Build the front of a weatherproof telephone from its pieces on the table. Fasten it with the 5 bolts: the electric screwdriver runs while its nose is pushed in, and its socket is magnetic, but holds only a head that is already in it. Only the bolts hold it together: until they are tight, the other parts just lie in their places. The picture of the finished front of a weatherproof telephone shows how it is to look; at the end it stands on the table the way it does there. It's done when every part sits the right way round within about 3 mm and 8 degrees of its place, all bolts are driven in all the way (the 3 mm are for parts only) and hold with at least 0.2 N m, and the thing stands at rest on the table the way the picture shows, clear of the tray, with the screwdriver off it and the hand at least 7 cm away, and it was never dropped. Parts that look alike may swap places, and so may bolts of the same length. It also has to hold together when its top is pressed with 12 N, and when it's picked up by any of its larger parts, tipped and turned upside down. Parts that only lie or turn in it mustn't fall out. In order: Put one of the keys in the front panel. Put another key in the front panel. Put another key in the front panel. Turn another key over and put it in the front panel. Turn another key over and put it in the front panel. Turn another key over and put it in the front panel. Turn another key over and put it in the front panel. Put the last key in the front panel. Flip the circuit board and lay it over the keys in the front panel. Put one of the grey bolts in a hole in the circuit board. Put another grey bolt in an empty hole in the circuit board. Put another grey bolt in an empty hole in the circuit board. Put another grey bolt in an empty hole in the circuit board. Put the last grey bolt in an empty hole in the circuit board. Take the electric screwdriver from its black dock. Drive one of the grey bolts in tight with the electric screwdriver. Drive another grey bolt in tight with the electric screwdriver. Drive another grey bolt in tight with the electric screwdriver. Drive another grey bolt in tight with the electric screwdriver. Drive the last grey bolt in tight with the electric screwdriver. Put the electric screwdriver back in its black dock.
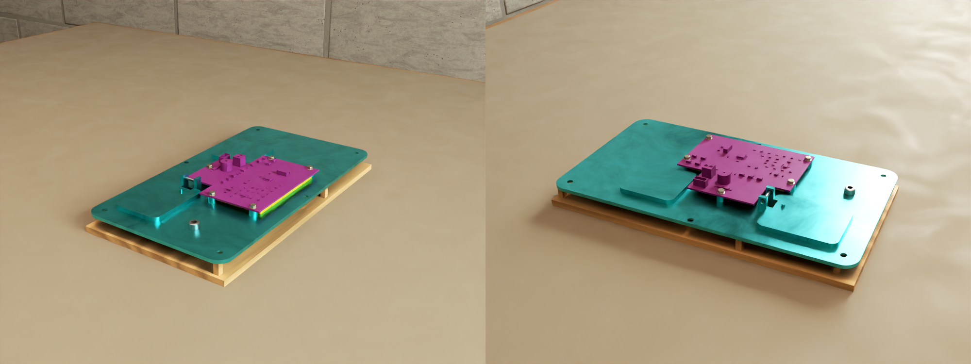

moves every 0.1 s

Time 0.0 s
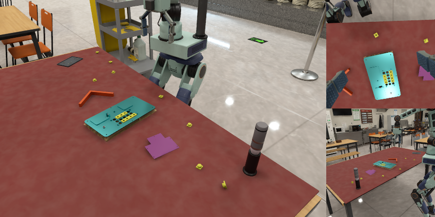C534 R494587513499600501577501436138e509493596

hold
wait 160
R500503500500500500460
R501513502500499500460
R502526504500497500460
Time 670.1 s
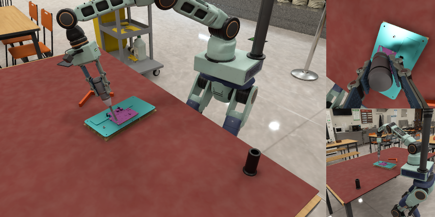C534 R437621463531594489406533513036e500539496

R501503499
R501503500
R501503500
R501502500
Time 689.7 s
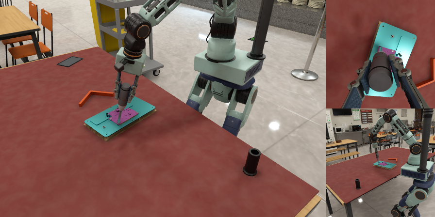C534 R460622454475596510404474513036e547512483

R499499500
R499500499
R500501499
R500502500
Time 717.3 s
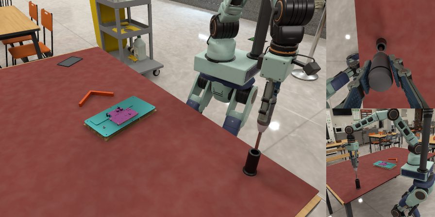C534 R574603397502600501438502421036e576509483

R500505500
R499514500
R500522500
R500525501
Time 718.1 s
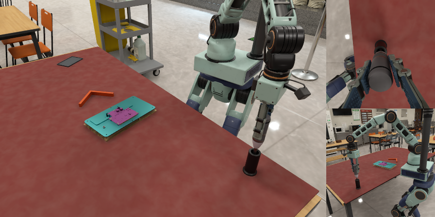C534 R574621397502600502438502421036e576513477

R501512501
hold
hold
hold
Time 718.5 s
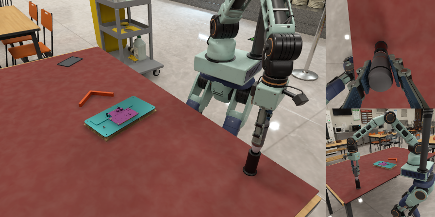C534 R574624397502600501438502421036e576514476

R500499500
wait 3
R500500500
R500502500
R500504500
R500504501
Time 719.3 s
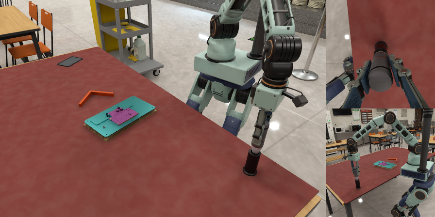C534 R574626397502600502438502421036e577515476

R500503500
R500503500
R500503500
R500503500
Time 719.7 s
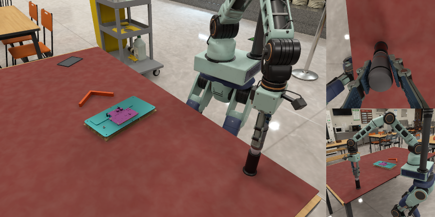C534 R574628397501600501438502421036e577515475

R500502500
R500499500
hold
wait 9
R501500500500500500517
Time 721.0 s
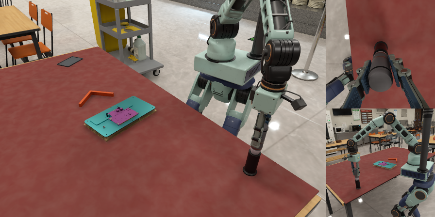C534 R574628397501600502438502421036e577516475

hold
hold
hold
R499495500
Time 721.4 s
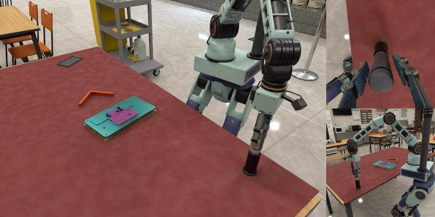C534 R574628397501600502438502421053e577516475

R499486500
R498476500
R499469500
R499465500
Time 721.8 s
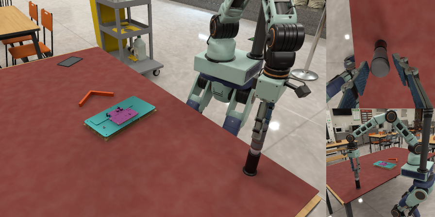C534 R574616397501600501438502421053e576513478

R500463499
R500468500
R500476501
R500485501
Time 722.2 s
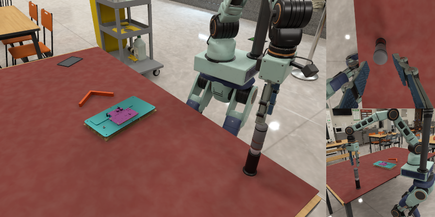C534 R573604398501600501438502421053e576509482

hold
hold
hold
hold
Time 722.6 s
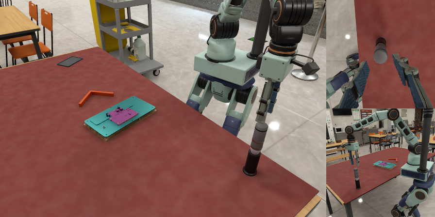C534 R573603398501600502438502421053e576509483

hold
hold
hold
hold
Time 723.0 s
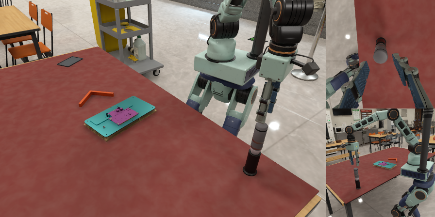C534 R573603398501600502438502421053e576509483

hold
hold
hold
hold
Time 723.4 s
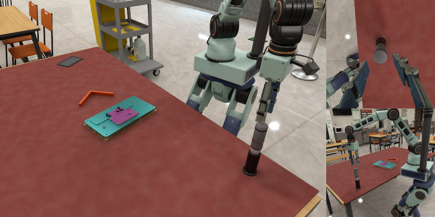C534 R573603398501600502438502421053e576509483

done
